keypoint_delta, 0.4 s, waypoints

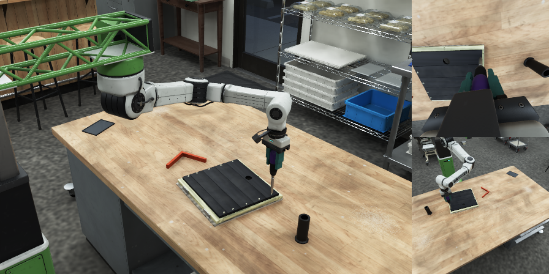R 251 898 1387, 0 100 0, 63 0 -78, 35. Base. Camera 1077, 0 49 87, 100 1 0

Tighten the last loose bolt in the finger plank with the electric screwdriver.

R503500496520500473476500527 B500501500
